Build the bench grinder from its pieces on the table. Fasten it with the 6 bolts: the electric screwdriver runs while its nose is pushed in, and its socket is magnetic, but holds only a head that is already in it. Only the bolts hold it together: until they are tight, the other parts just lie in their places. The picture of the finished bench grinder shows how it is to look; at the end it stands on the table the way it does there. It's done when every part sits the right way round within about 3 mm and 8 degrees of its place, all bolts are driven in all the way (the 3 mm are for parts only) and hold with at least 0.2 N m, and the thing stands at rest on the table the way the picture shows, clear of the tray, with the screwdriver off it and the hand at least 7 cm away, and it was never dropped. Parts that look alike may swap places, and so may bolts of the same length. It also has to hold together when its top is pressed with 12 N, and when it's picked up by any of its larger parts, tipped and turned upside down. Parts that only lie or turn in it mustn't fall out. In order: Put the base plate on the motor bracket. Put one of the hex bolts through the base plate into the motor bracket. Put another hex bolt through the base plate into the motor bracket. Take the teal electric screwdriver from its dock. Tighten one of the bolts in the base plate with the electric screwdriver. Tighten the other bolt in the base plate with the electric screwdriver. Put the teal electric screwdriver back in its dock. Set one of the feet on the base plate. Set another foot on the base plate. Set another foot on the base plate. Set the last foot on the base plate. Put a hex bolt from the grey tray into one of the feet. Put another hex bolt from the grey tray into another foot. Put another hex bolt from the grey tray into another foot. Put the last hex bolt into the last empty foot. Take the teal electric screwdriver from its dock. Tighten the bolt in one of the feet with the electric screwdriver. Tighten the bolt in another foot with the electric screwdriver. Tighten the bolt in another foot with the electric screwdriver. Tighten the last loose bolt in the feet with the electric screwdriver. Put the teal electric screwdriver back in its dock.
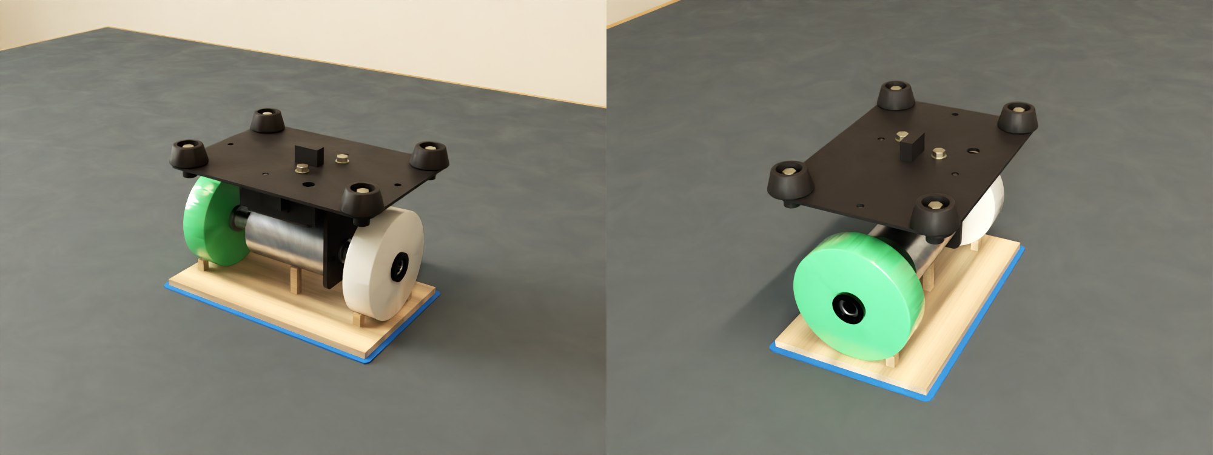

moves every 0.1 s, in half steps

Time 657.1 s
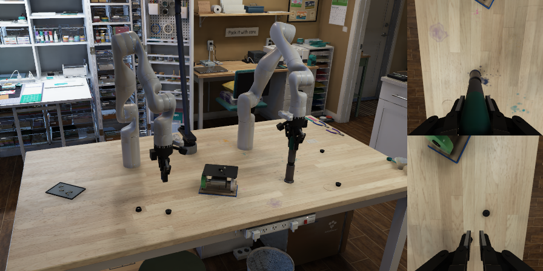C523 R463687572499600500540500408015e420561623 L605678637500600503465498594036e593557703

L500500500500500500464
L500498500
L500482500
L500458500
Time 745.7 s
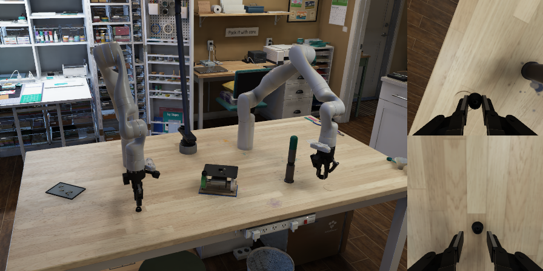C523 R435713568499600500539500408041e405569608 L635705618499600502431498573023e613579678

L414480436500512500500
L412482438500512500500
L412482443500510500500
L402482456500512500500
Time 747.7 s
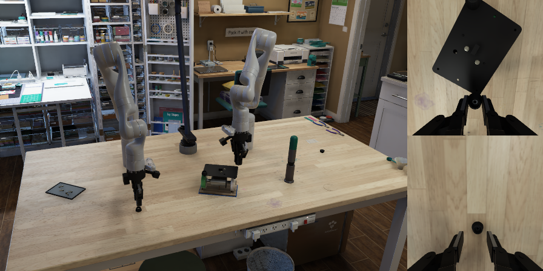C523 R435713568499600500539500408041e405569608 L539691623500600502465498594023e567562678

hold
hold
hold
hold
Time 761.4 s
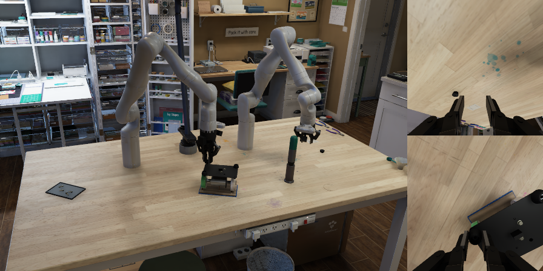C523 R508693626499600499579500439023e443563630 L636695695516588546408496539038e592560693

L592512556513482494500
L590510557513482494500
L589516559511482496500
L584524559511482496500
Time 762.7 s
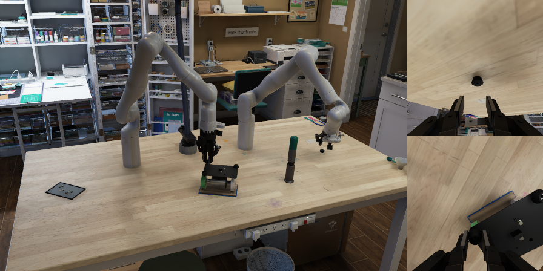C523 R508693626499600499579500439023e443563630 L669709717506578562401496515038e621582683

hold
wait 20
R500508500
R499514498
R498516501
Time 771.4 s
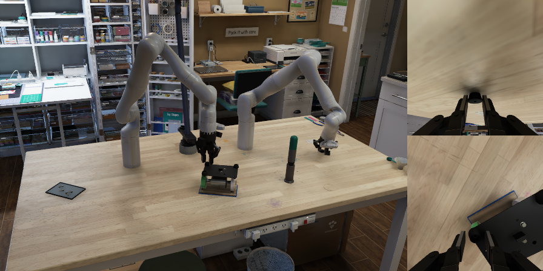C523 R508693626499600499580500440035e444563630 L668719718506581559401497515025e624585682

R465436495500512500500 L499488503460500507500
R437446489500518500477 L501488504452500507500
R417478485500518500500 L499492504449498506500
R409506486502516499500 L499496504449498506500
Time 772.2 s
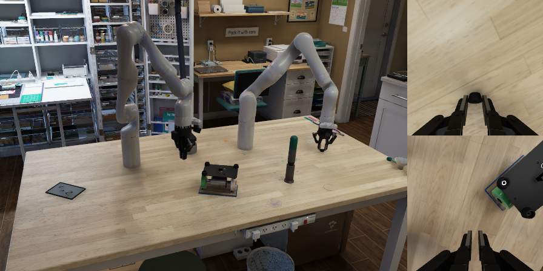C523 R477687621499600500566500425012e420553642 L668717720498600500401498517025e627572737

R409514486500512500500 L501500504454498507500
R403518487500514500500 L501502504450498508500
R398520489500516500500 L501502504446500507500
R395520488500516500500 L501504504446500507500
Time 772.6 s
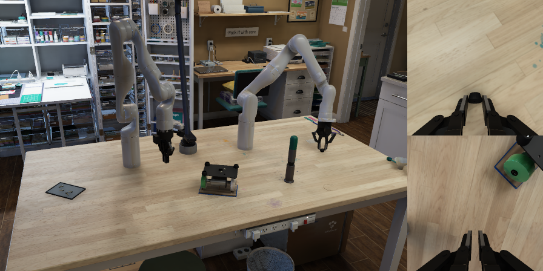C523 R457690618500600500558500419012e411550648 L668717720493594467402499518025e628581769

R394518484500516500500 L501508504449498506500
R393518482501518502500 L501510502459498505500
R393518482501518502500 L500508500472500503500
R391518483500516500500 L501504497486500502500
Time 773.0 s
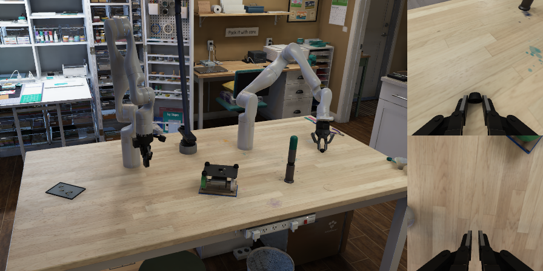C523 R435694615499600501547501412012e405549652 L668719721491581442401501517025e626597793

R389518483498516501500
R388518484499518503500
R388518484501518502500 L500502500
R389518482500516500500
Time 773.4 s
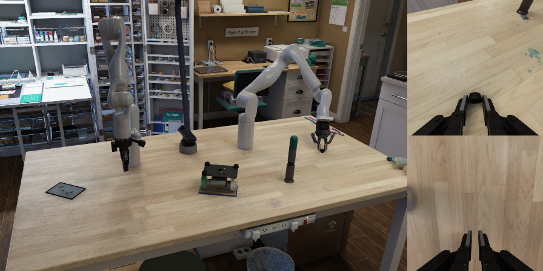C523 R411698611500600501537501407012e399550651 L668719721490580441401500517025e626599794

R389520483501516502500
R389520482499516503500
R391520481499518503500
R391518483501518502500
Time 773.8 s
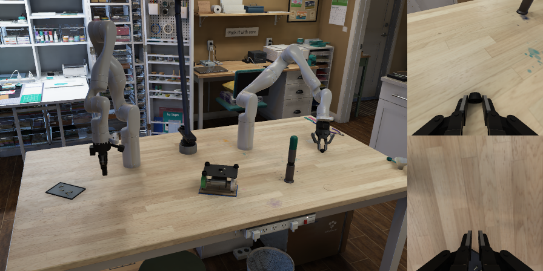C523 R388702608500600500525500403012e389552646 L668719721490580441401500517025e626599794

R391518483501516502500
R391518483501516502500
R393518480499516503500
R393518480499518503500
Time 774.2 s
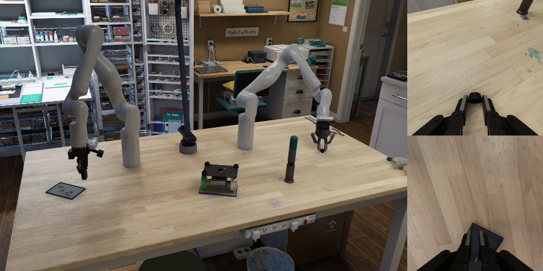C523 R365706604500600501514501401012e376556641 L668719721490580440401500517025e626599794

R393518482500518500500
R402522484500516500500
R412528487501514502500
R434530492501512502500
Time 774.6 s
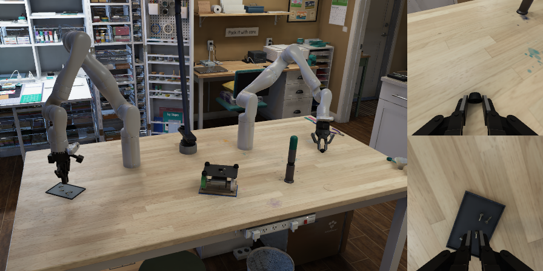C523 R344711601500600501502501400012e363563637 L668719721490580440401500517025e626599794

R454524496498508501500
R480514496498504501500
R493504498
hold
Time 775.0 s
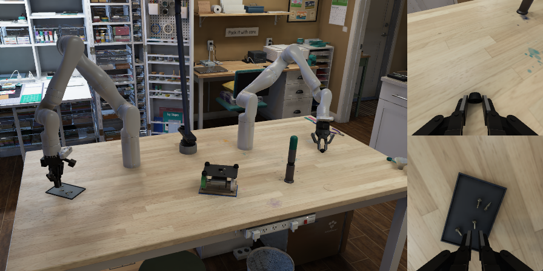C523 R338714600500600501498501400012e358566636 L668719721490580441401500517025e626599794

hold
hold
hold
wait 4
L498502501500500500515
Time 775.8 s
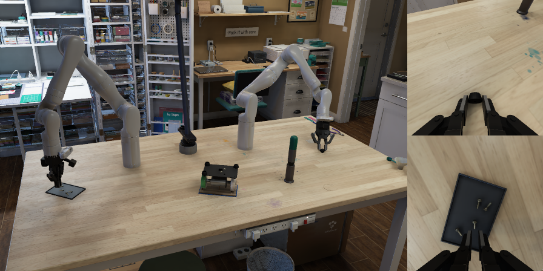C523 R338714600500600501498500400012e359566636 L668719721490580441401500517025e626599794

L498502501500500500510
hold
hold
hold
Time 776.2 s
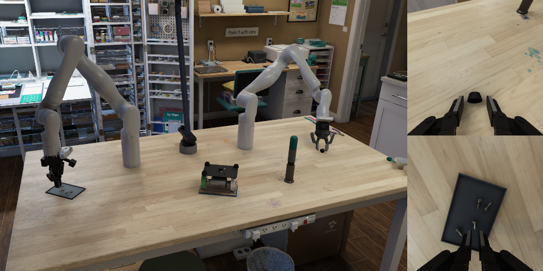C523 R338714600500600500498500400012e359566636 L668719721490580440401500517040e626599794

hold
hold
hold
L502500499502500499500
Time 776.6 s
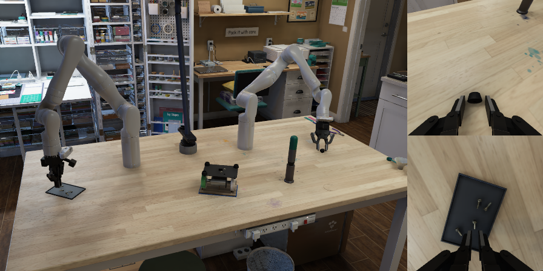C523 R338714600500600500498500400012e359566636 L668719721490580441401500517035e626599794

L502498499510500499500
L499498498522500497500
L499498496534500495500
L497498497544500494500
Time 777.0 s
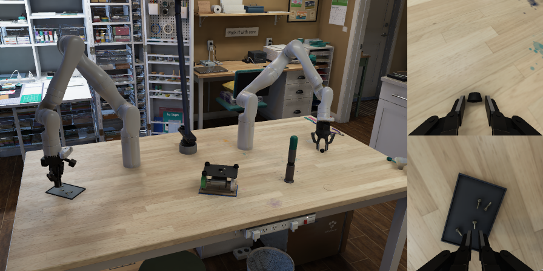C523 R338714600499600501498501400012e359566636 L668719721492589456401499517035e627590784

L501496496551502494500
L501496496551502494500
L501496496548500493500
L498496494546500493500
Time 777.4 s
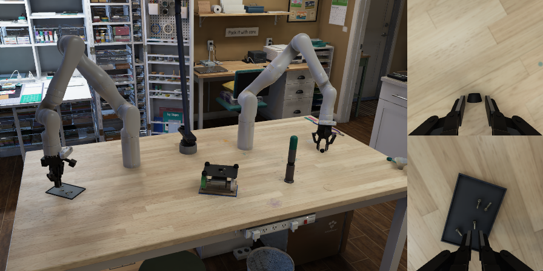C523 R338714600499600501498501400012e359566636 L668718720496599488401498517035e629576753

L501498491546500493500
L499502492544500494500
L499502492544500492500
L498504494546500493500
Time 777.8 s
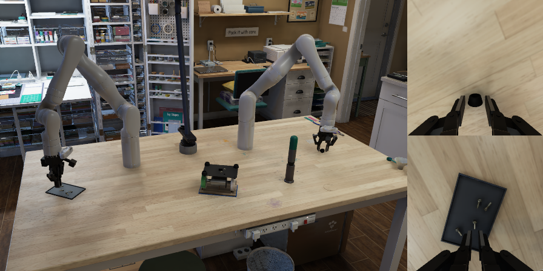C523 R338714600499600501498501400012e359566636 L668718718500598518401498516035e628572722

L499506492546502493500
L499506492541502495500
L500502494530500496500
L499502498518500496500
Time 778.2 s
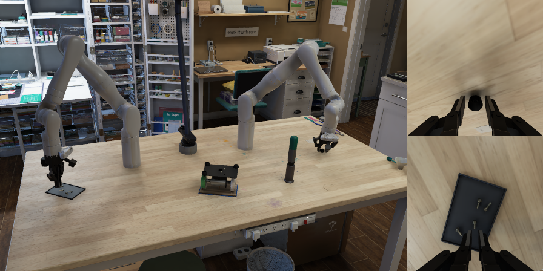C523 R338714600499600501498501400012e359566636 L668719717503591541401497515035e625578698

L500502500
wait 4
R500500500
hold
hold
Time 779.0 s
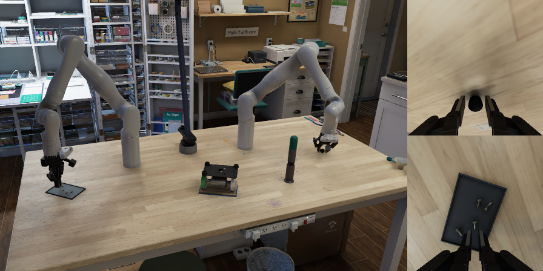C523 R338714600500600501498500400012e359566636 L668719717504591542401497516035e625579695

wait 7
L500500500500500500465
hold
hold
hold
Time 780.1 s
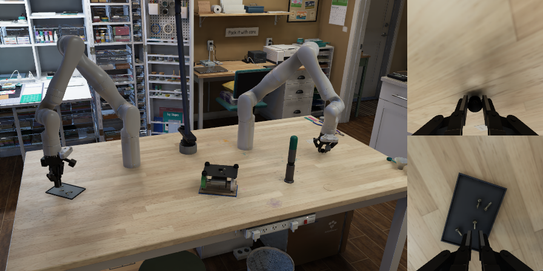C523 R338714600500600501498500400012e359566636 L668719717504591542401497516025e625579695

hold
hold
L500500500498500501500
L500498500490500501500
L500496500478500503500
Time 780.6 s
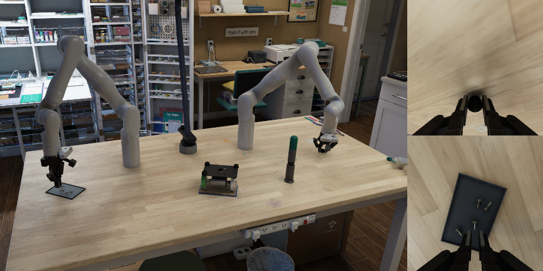C523 R338714600500600500498500400012e359566636 L668719717504592540401497516025e625578697

L499494503466500505500
L499494503458500507500
L501492504454498507500
L501494504452498507500
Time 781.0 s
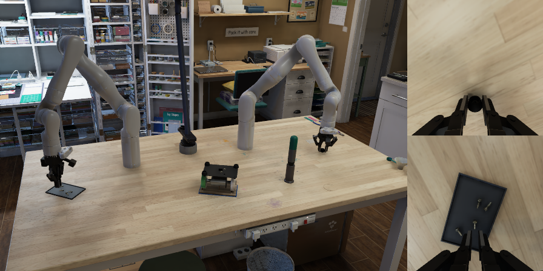C523 R338714600500600500498500400012e359566636 L667718717500599515401497516025e627572720

L501496504454500507500
L502498506454500507500
L502500506454500507500
L502500506450500508500
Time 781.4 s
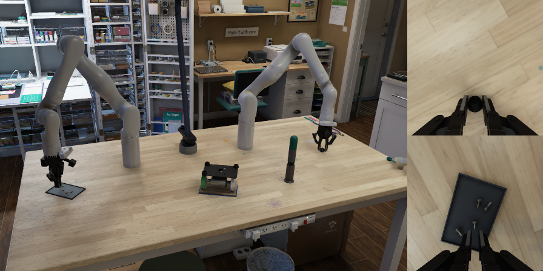C523 R338714600500600500498500400012e359566636 L667718718495599484402498517025e629575751

L501500504446500507500
L502500506444498508500
L502502506444498508500
L502506506446500507500
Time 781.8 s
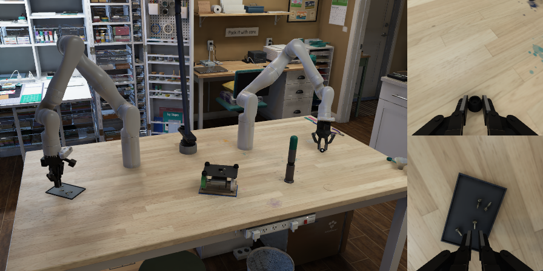C523 R338714600500600500498500400012e359566636 L668718719491586450402499517025e628591784

L502508508447500507500
L502506506458500505500
L501504504470498504500
L500502500484500501500
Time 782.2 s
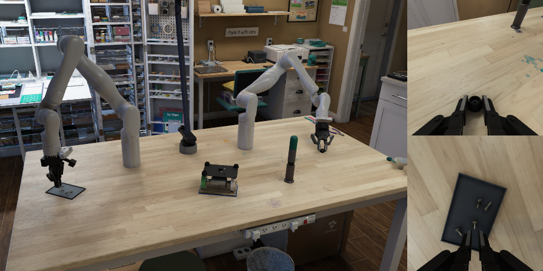C523 R338714600500600500498500400012e359566636 L668719720488567427402501517025e625612804

hold
L500500500498500501500
hold
hold
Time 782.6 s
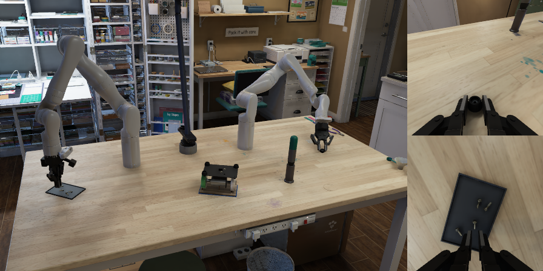C523 R338714600500600501498501400012e359566636 L668719720488565425401501517025e625615806

hold
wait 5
L500500500500500500515
hold
hold
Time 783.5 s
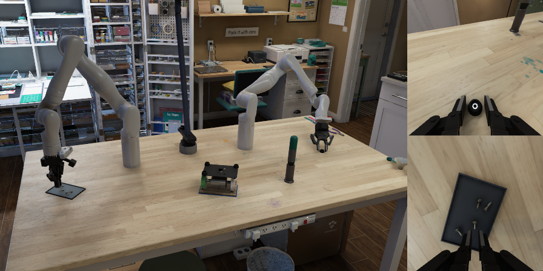C523 R338714600500600500498500400012e359566636 L668719720488565425401501517041e625615806

hold
hold
L500498500508500499500
L500496500518500498500
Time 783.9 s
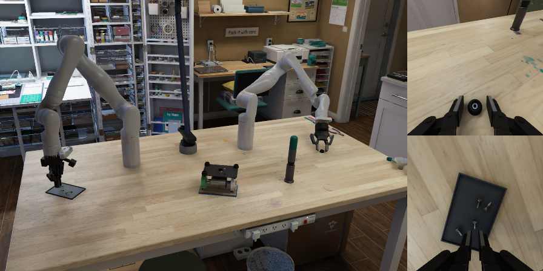C523 R338714600500600501498500400012e359566636 L668719720488567427401501517040e625613805

L500492500530500496500
L499492504542500495500
L501488502548500493500
L499488498553500493500
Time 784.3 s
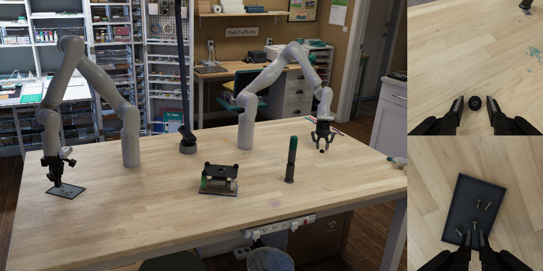C523 R338714600499600501498501400012e359566636 L668717721491586450401500517040e626594789

L499490498553500493500
L501490496554502493500
L501490497552500491500
L500490494546500493500
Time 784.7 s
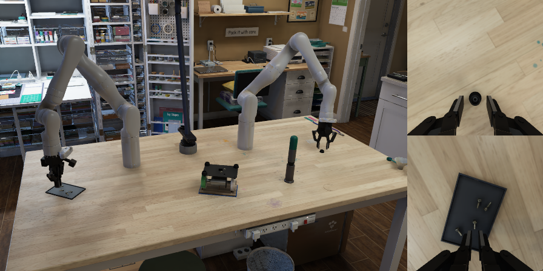C523 R338714600499600501498501400012e359566636 L668715720496599484401499516040e627575757

L499492498538500494500
L499496496528502497500
L499498498516500499500
L500500500508500499500
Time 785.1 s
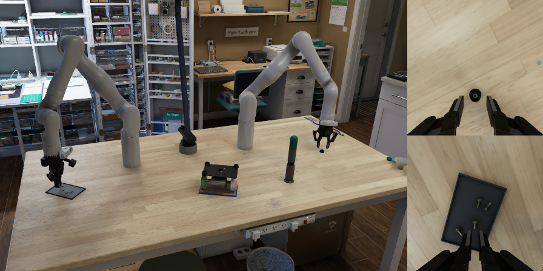C523 R338714600499600501498501400012e359566636 L668714720498600500401498516040e626571738

hold
hold
L501500502500500500500
L500500500
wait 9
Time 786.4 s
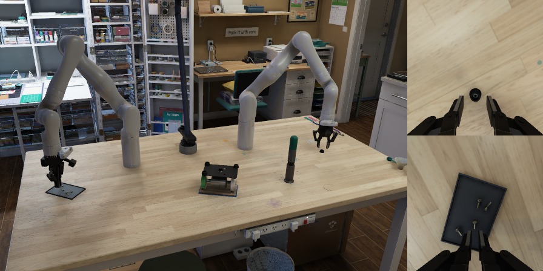C523 R338714600500600501498501400012e359566636 L668714719498600501401498517040e626570737

L500506500
L499518503
L499528504
L499526504
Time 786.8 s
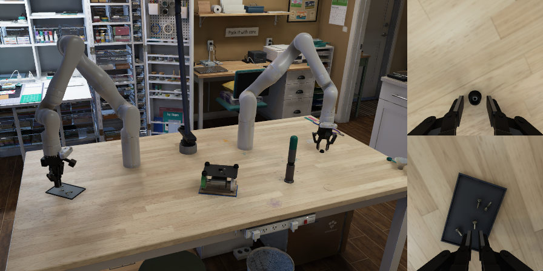C523 R338714600500600501498501400012e359566636 L668718720498600501401498516040e628572736

L501520502
hold
hold
hold
hold
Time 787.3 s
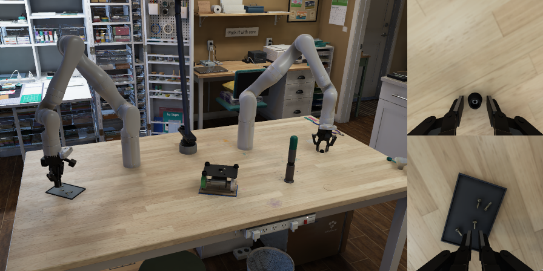C523 R338714600500600501498501400012e359566636 L668720720498600501401498517040e630574736

hold
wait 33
L500500500500500500460
hold
hold
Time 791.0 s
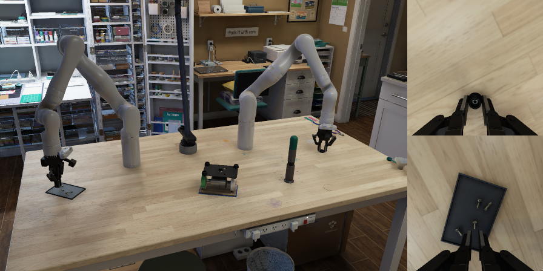C523 R338714600500600501498500400012e359566636 L668720720498600501401498517024e629574736

hold
hold
L494488496
L486470488
L472450473
